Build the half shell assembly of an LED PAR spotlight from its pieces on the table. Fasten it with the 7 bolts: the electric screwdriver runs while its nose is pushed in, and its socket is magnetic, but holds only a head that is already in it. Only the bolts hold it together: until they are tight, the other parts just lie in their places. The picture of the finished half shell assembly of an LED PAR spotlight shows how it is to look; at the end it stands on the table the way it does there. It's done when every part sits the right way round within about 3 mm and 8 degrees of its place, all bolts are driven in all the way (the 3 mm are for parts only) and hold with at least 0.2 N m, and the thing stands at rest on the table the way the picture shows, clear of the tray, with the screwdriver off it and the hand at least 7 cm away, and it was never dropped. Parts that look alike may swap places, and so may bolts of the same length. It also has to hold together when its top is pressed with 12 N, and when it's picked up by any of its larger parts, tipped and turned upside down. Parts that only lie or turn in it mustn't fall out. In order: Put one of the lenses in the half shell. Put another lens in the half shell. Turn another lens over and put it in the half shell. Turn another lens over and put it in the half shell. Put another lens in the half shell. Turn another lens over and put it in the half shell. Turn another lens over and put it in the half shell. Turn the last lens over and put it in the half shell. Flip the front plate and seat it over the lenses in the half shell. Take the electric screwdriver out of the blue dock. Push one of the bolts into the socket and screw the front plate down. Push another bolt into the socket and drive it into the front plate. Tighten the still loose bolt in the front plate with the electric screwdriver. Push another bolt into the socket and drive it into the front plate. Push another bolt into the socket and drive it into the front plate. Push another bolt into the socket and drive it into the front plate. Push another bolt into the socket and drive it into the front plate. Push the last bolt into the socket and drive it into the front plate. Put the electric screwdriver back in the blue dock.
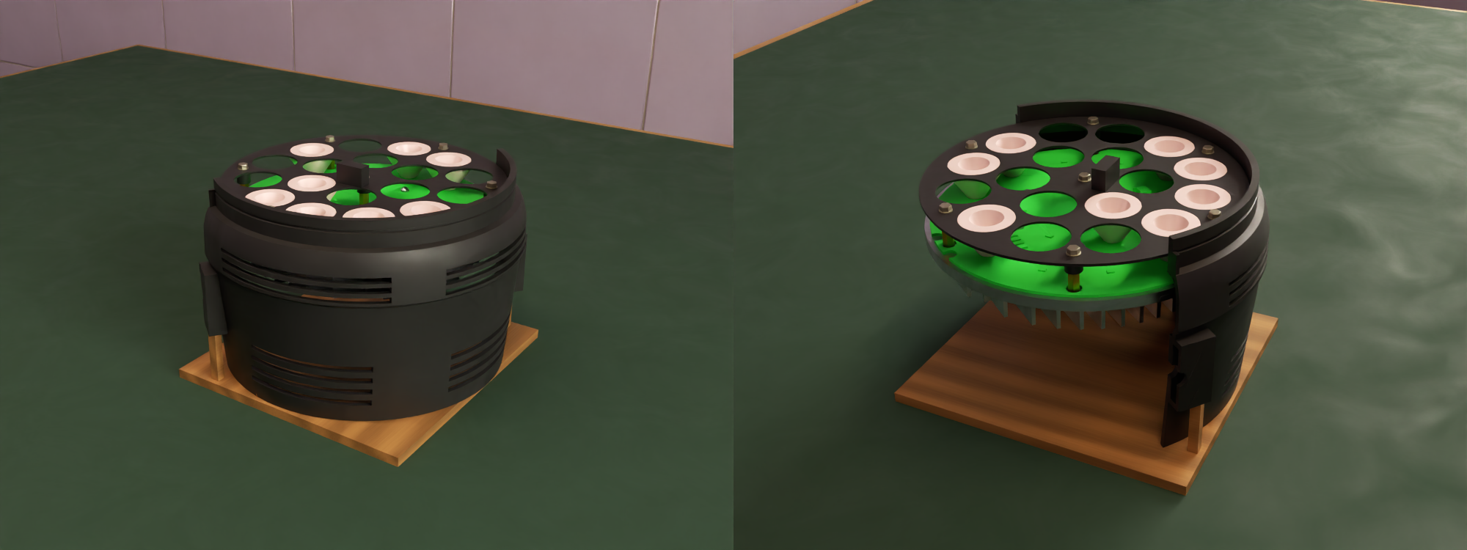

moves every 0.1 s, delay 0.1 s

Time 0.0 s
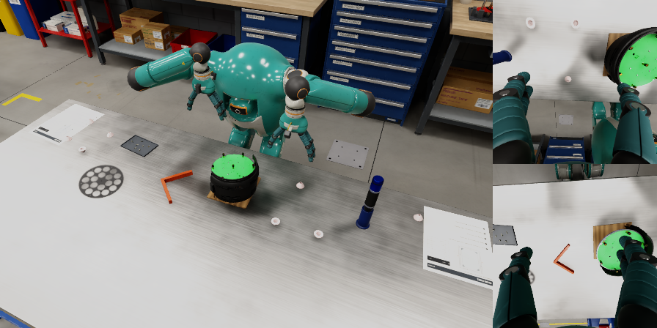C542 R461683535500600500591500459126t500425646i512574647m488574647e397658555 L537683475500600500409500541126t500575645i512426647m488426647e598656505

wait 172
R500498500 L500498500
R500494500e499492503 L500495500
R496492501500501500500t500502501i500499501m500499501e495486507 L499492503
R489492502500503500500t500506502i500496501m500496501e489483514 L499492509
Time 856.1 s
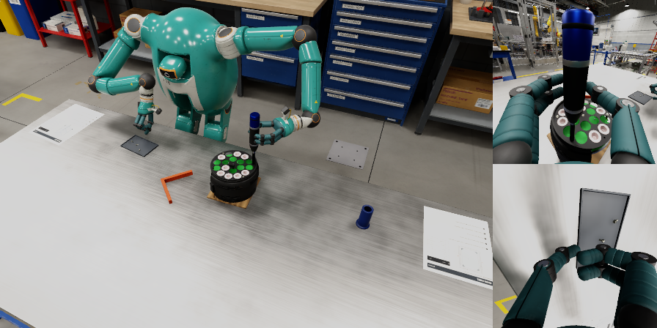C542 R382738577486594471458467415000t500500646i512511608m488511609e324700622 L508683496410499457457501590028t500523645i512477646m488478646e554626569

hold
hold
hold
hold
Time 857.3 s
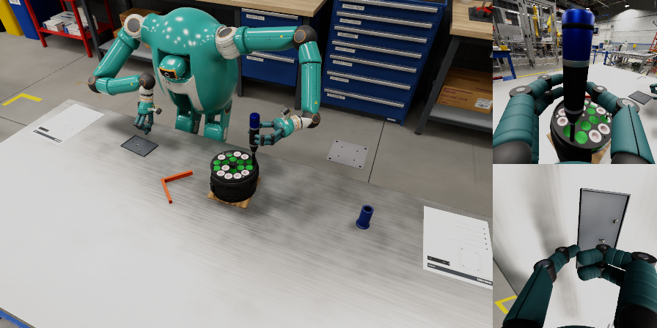C542 R382738577486594471458467415000t500500646i512511608m488511609e323700622 L508683496410499456456500590028t500524646i512479645m488479646e554626569

L501504501t500474489i500515496m500517495
Lt500473488
Lm500518494
Lt500475490i500518494m500519493
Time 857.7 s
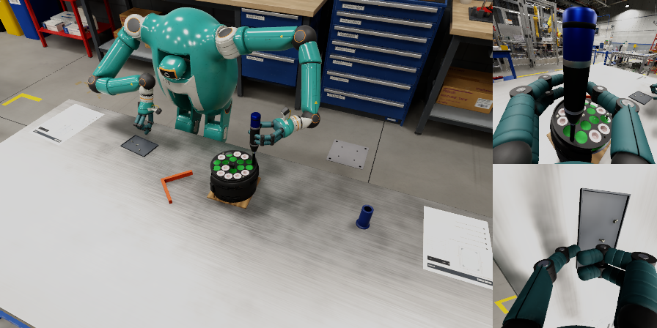C542 R382738577486594471458467415000t500500646i512511608m488511609e324700622 L508683496410499456456500590027t500523645i512478645m488478646e554626569

Lt500476490
hold
hold
hold
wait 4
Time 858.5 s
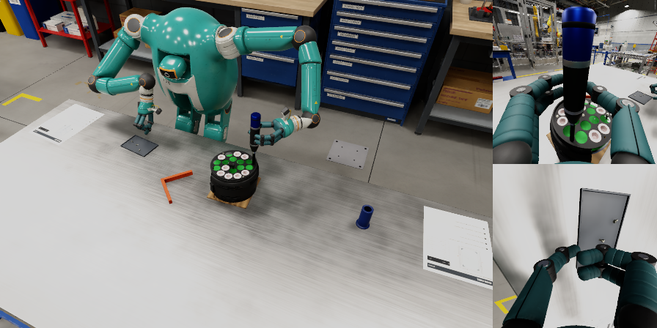C542 R382738577486594471458467415000t500500646i512511608m488511609e324700622 L508683496410499457457500590027t500523645i512478646m488478646e554626569

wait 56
L501502500
L501498500
L500491501
L498483502501501499500
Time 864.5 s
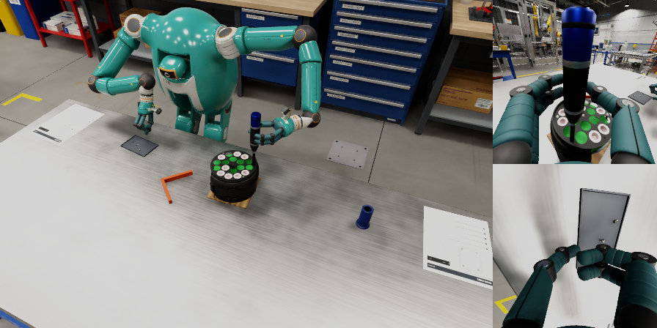C542 R382738577486595471458467415000t500500646i512511608m488511609e324700622 L508682497410500456456500590027t500523645i512478645m488478646e554625571

L492475504499504499500
L484476510499509497500
L474480517499514495500
L465486523498519493500
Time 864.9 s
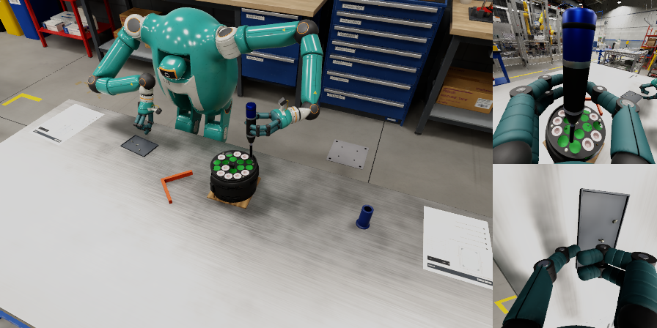C542 R382738577486594470458467415000t500500646i512511608m488511609e323700622 L503673500406503465465502594027t500523645i512478646m488478646e556623576

L461491527497523492500
L460494530497525492500
L462497533496527492500
L465501537495529491500
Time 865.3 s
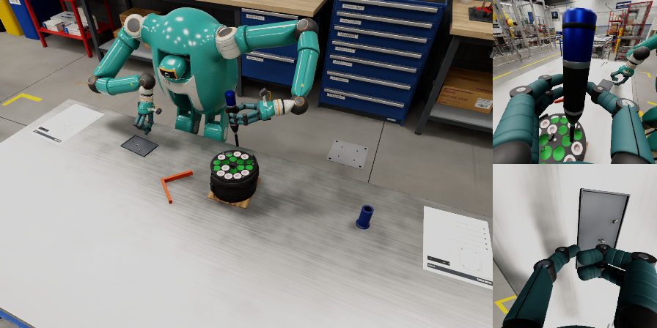C542 R382738577486594471458467415000t500500646i512511608m488511609e324700622 L484670515401515503505509599027t500523645i512478646m488478646e555622575

L469504539495530491500
L473507541494531492500
L477510542492533493500
L482512542491535493500
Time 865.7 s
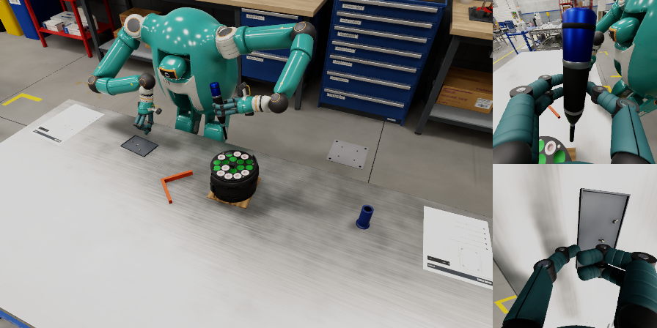C542 R382738577486594471458467415000t500500646i512511608m488511609e324700622 L472674533415529544550515585027t500523645i512478646m488478646e552623567

L487515540490536493500
L492518537488536494500
L495522532487536495500
L496524527486535496500e477503472
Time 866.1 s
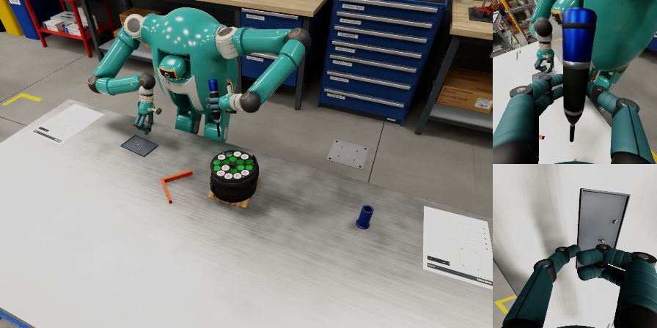C542 R382738577486594471458467415000t500500646i512511608m488511609e324700622 L469682550452547574587520544027t500523645i512478646m488478646e545625555

Re500500500 L497527520485535498500
L497530513483535500500e473504472
L494536506482534501500
L489534500480532504500m500520492
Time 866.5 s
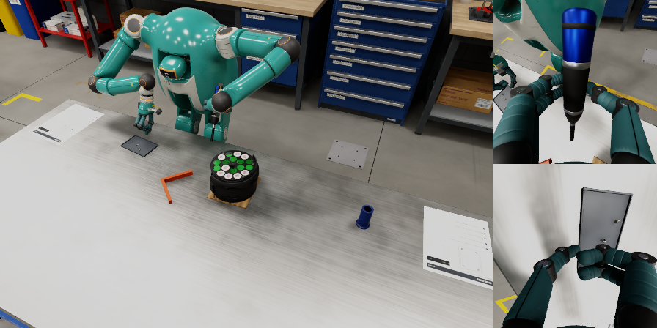C542 R382738577486595471458467415000t500500646i512511608m488511609e324701622 L468696556493566575597523489027t500523645i512478646m488478646e534627543

L485537495480531505500
L479538491479529506500
L473537488478527508500
L468535486479525510500e465508482
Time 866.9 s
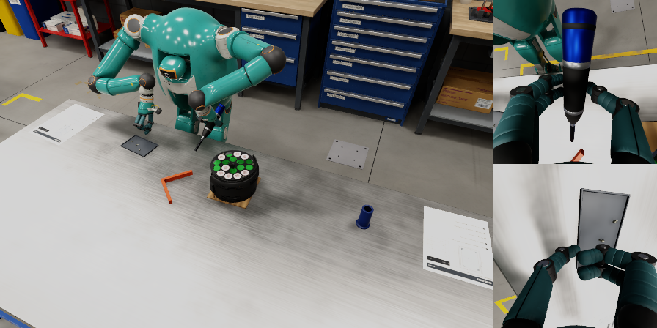C542 R382738577486594471458467415000t500500646i512511608m488511609e324700622 L460713552514586549580520443027t500523645i512478645m488479646e519632533

L464533486479522511500
L462531485480519512500
L461530487481516512500
L461527488482513512500
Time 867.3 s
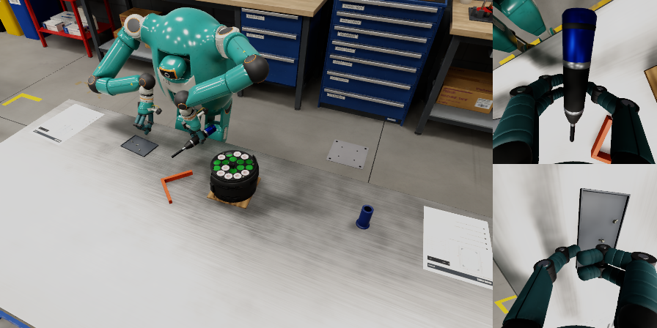C542 R382738577486595471458467415000t500500646i512511608m488511609e324700622 L446726545511597521558511419027t500523645i512478645m488479646e508635528

L466525490485510511500
L473523492489507509500
L482519494492505506500
L492515497e491509499
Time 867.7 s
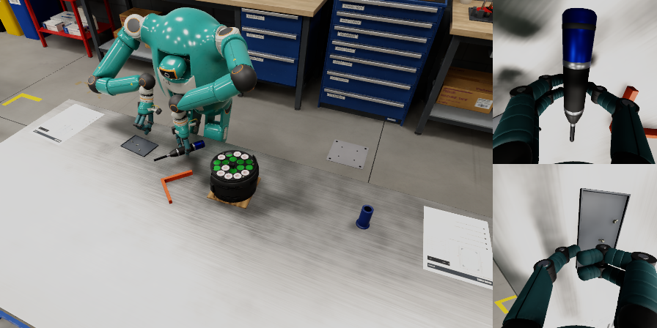C542 R382738577486595471458467415000t500500646i512511608m488511609e324700622 L431738541498600500544501410027t500523645i512478646m488479646e496644524

L498511498498500501500
L500507499
L500504500
hold
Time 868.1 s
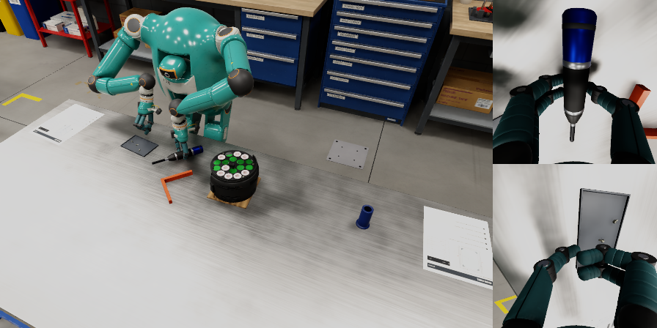C542 R382738577486594471458467415000t500500646i512511608m488511609e323700622 L430742540497600498543500410027t500523645i512478646m488479646e495646524

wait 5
Lm500519493
L500500500
L500501500
L500501500
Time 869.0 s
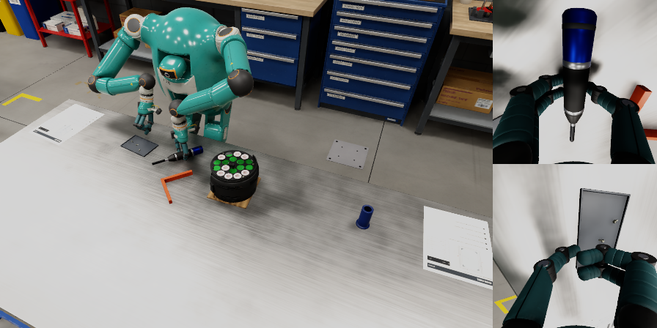C542 R382738577486595471458467415000t500500646i512511608m488511609e323700622 L430743540497600498544500410027t500523645i512478646m488479646e495647524

L500501500
L500501500
L500499500
hold
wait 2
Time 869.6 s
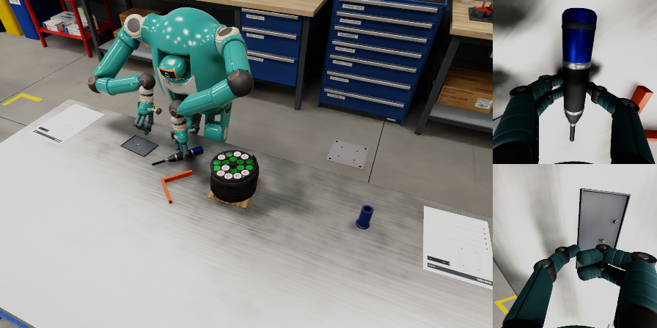C542 R382738577486594471458467415000t500500646i512511608m488511609e323700622 L430743540497600498544500410029t500524645i512478646m488478646e495647524

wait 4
L500500500t500478492i500516495m500518494
Lt500490497i500507498m500508498
Lt500501500i500499500m500499500
Lt500502500i500498500m500498500
Lt500502500i500497500m500497500
Lt500503500i500497500m500497500
Lt500505500i500496500m500496500
Lt500504500i500496501
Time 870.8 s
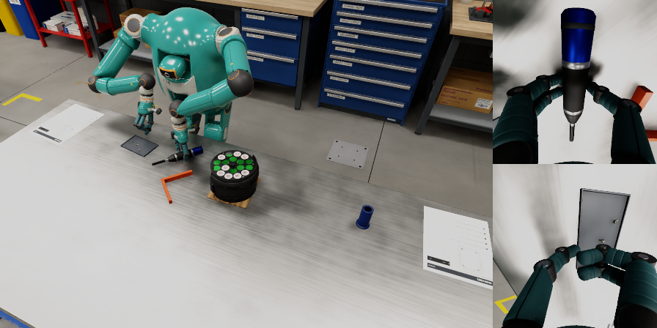C542 R382738577486595471458467415000t500500646i512511608m488511609e323700622 L430743540497600498544500410037t500528645i512474646m488474647e495647524

Lm500498500
hold
Lm500499500
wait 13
L500500501
L499499501501500498500
L499497502502500496500
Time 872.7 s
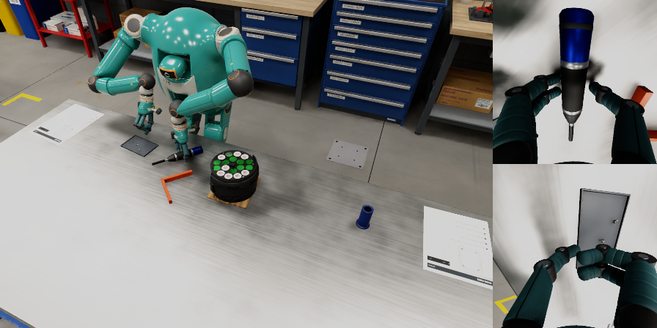C542 R382738577486594471458467415000t500500646i512511608m488511609e324700622 L430743540497600498544500410042t500530645i512471647m488471647e494647524

hold
L499499500501500499500
L500500500
hold
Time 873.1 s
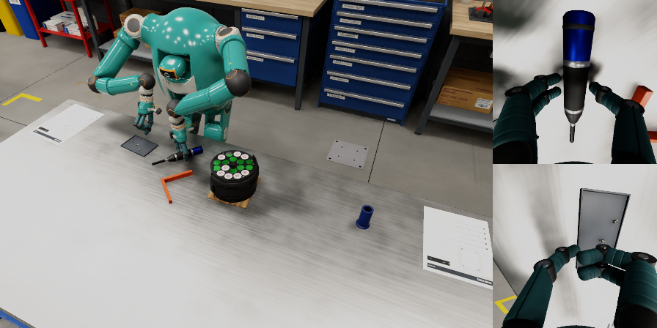C542 R382738577486594471458467415000t500500646i512511608m488511609e324700622 L430742541500600500544500410042t500530645i512471647m488471647e493647524

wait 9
Lt500495500i500505500m500505500
hold
Lt500495500i500505500m500505500
Lt500495500i500505500m500505500
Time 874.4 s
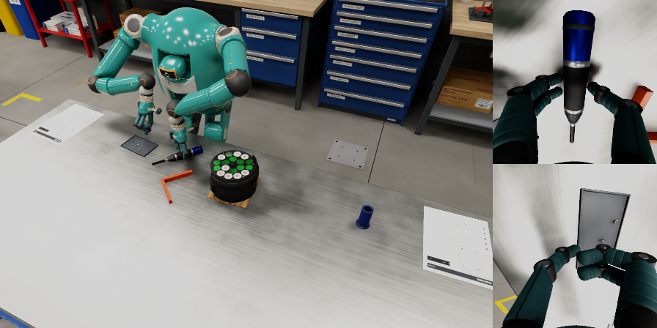C542 R382738577486594471458467415000t500500646i512511608m488511609e324700622 L430742541500600500544500410034t500526645i512475647m488475647e493647524

Lt500501500i500505500m500505500
Lt500494498i500505499m500505499
L500500500t500483494i500512496m500511496
Lt500474489i500518493m500518493
Lt500474489i500519493m500519493
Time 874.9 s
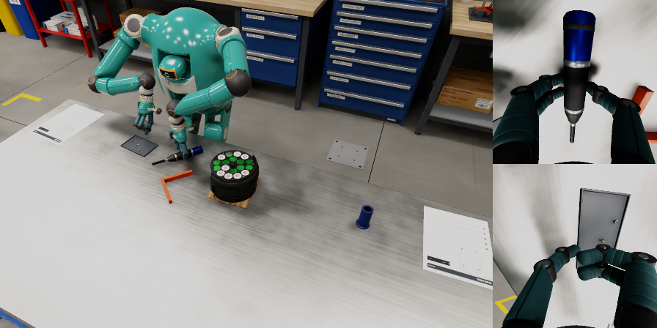C542 R382738577486595471458467415000t500500646i512511608m488511609e323700622 L430742541500600500544500410029t500524645i512478647m488478647e493647524

Li500520493m500520493
hold
hold
hold
hold
hold
hold
hold
hold
hold
hold
hold
hold
hold
hold
hold
hold
Lt500475490
hold
hold
hold
hold
Li500520492
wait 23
R499500499500499500500 L500499500
R489500492500493500500 L500495500
R479499485500487500500 L500491500m500520492
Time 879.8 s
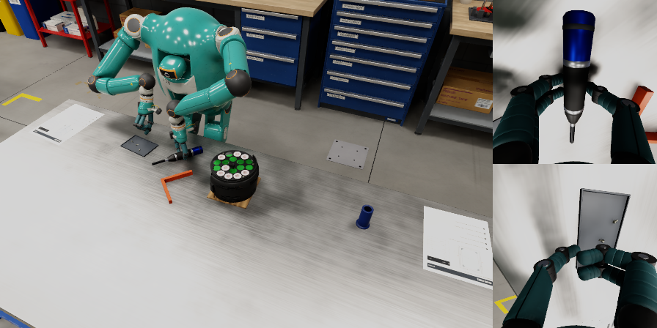C542 R382738577486595471459467415000t500500646i512511608m488511609e323700622 L430742541500600500544500410028t500523645i512478647m488478646e493647524

R482499488500489500500 L496486499499504500500
L492482498498508500500
L484481496497516501500
L476483494496523501500
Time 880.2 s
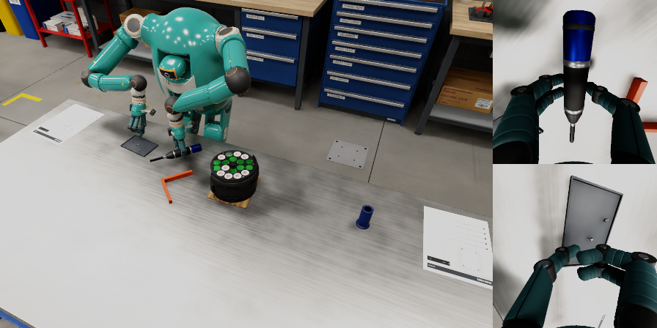C542 R376738573490595469471467410000t500500646i512511608m488511609e317694625 L428736540500600498536498407028t500523645i512478646m488478646e491642524

L468488492494530500500e471490499
L464491491492534500500
L463492491492535499500
L463492490492536498500
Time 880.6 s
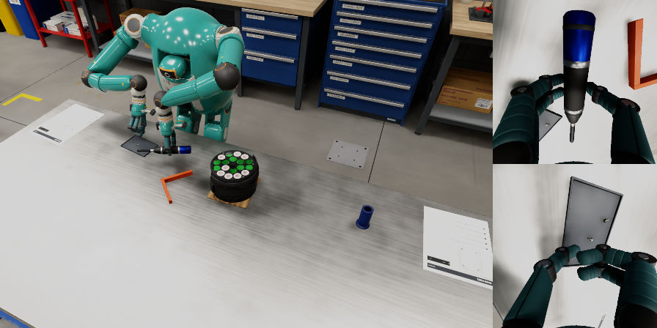C542 R376738573490595469471467410000t500500646i512511608m488511609e317694625 L414732536497599490491489401028t500523645i512478646m488478646e478640524

L463492490491536498500e466492505
L462492491491536497500
L462492491491536495500
L463492491490535494500t500476490
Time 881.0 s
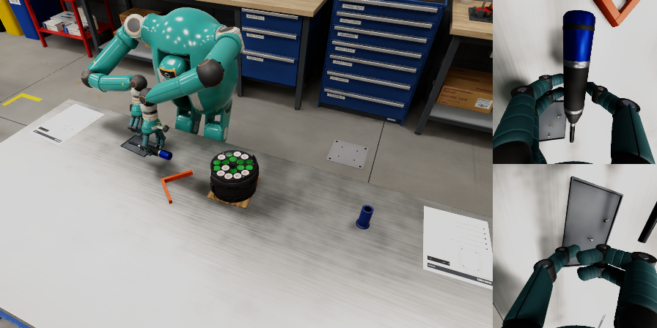C542 R376738573490595469471467410000t500500646i512511608m488511609e317694625 L400729532494598481447480418028t500523645i512478646m488478646e467637525

L464492491490535494500
L463492491490535493500e469493512
L463492490489535492500
L463491491489535491500
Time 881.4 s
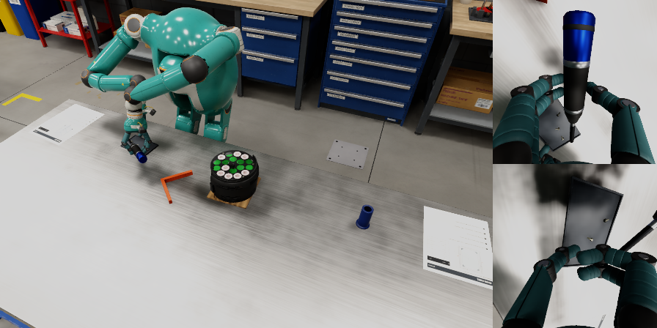C542 R376738573490595469471467410000t500500646i512511608m488511609e317694625 L382726527491595469409480465028t500523645i512478646m488478646e449635531

L464492492489533491500
L466493492489532490500
L472497496491527491500
L479500501493521493500
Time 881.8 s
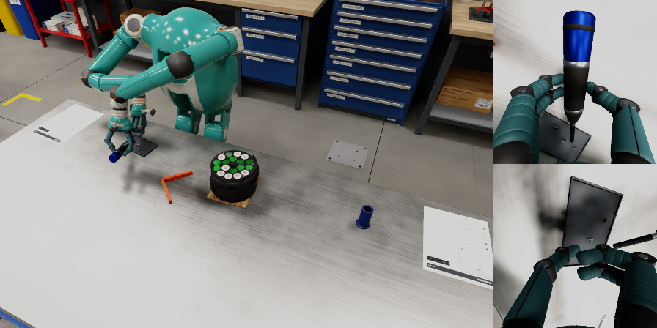C542 R376738573490595469471467410000t500500646i512511608m488511609e317694624 L366723523487591460401493515028t500523645i512478646m488478646e438635537

L489503506495513496500
L497505509497507498500
L501506510
L502505507
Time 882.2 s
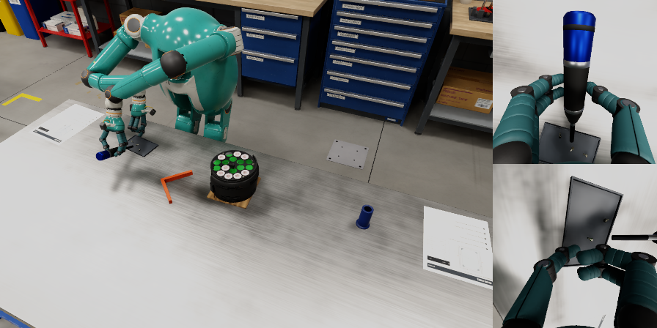C542 R376738573490595469471467410000t500500646i512511608m488511609e317694625 L362725526486589457405500532028t500523645i512478646m488478646e435637540

L502502503
hold
hold
hold
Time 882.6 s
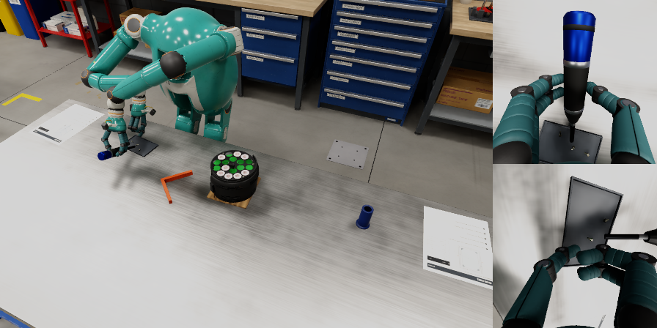C542 R376738573490595469471467410000t500500646i512511608m488511609e317694625 L363726527486589457405500531028t500523645i512478646m488478646e435637540

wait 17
R498501497
R494503492
R490504487500501500500
R488505483 L500499501
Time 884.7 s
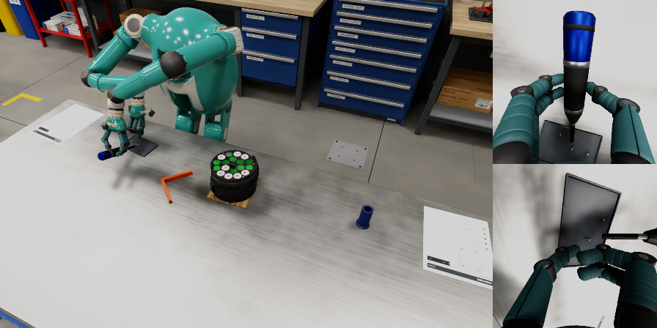C542 R374739569490595469470467410000t500500646i512511608m488511609e316693625 L363726527486589457405500531028t500523645i512478646m488478646e435637539

R490507485
R493508490
R497507494
R500506496 Li500520492
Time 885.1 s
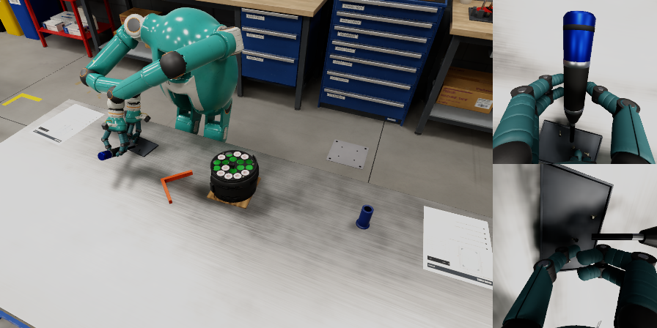C542 R371742565489595469470468410000t500500646i512511608m488511609e316693625 L363726527486589457405500531028t500523645i512478646m488478646e435637540

R502504496
R503501495
R502498496
R500496498
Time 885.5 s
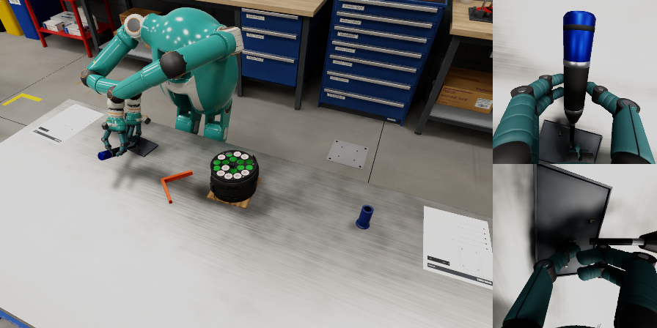C542 R372743563489595469470467410000t500500646i512511608m488511609e317694623 L363726527486589457405500531028t500523645i512478646m488478646e435637540

R500494502
R501492506
R505492512e498498501
R510494519500501500500
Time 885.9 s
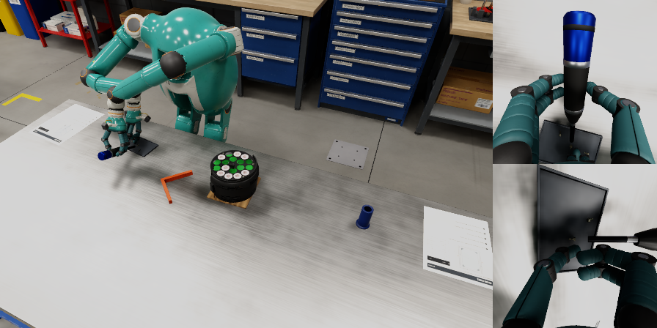C542 R372740564489594469470467411000t500500646i512511608m488511609e316693623 L363726527486589457405500531028t500523645i512478646m488478646e435637540

R511495520
R510497517
R506498510
R503499505
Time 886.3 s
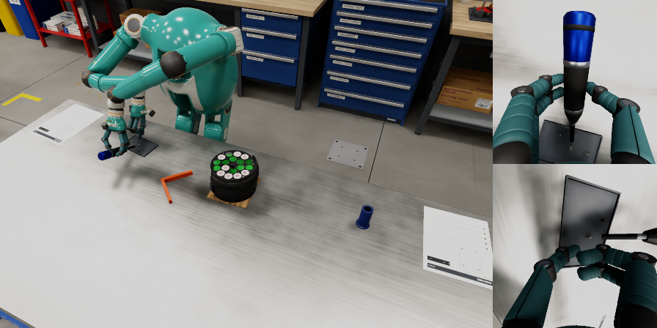C542 R376738572489594469469467411000t500500646i512511608m488511609e317695625 L363726527486589457405500531028t500523645i512478646m488478646e435637540

hold
R500500500
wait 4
Lt500476491
hold
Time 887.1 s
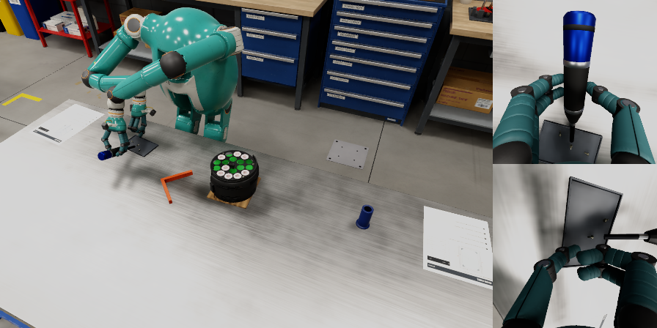C542 R376738572489595469469467411000t500500646i512511608m488511609e317695624 L363726527486589457405500531028t500523645i512478646m488478646e435637540

Lm500520492
Lt500475490
hold
hold
hold
hold
Li500519493
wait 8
R500501499 L500499501500501500500
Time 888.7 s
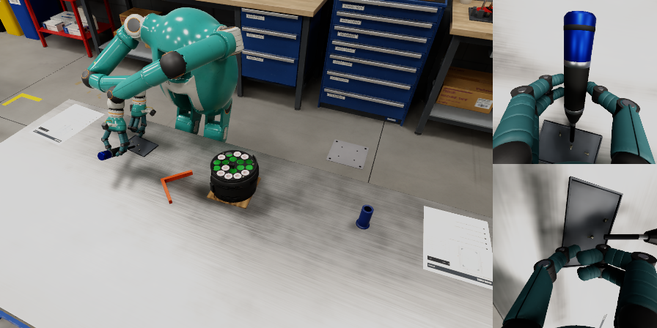C542 R376738572489594469469467411000t500500646i512511608m488511609e317695624 L363726527486589457405500531028t500524645i512479646m488478646e435637540

R500503495500502500500 L498501504500504500500
R500505491500503500500 L496503507500505500500
R500506487500505500500 L496504508501506500500
R500507486500505500500 L498504507501505500500
